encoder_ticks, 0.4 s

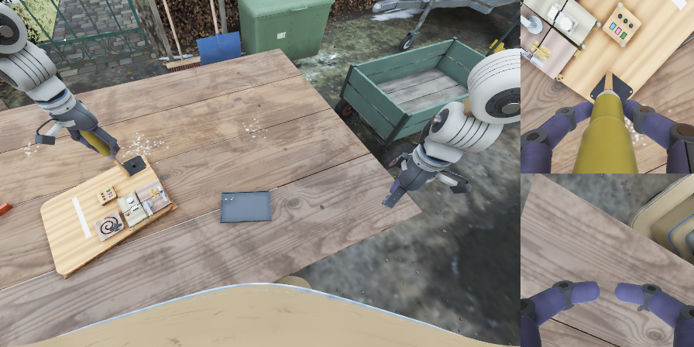R joints 98 50 -110 116 -75 -2 15, 340 -321 116, 0 0 -100, -76 65 0, 12, tips 0 -14 130, 0 14 131. L joints 96 43 -101 67 -83 6 13, 461 411 149, 2 -1 -100, 19 98 -1, 25, tips 0 22 147, 0 -20 147. Torso joints 507. Base. Head 0 57. Camera 92 0 603, 54 0 -84, 0 -100 0
3164,2611,798,3363,1197,2022,2221,12,0,-14,130,0,14,131,3139,2539,898,2815,1107,2115,2197,25,0,22,147,0,-20,147,507,0,0,2048,2047,2696

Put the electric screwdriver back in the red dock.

3203,2608,766,3374,1210,2040,2231,12,0,-15,130,0,14,131,3198,2506,789,2798,1133,2193,2207,11,0,19,146,0,-15,146,500,0,0,2048,2047,2696
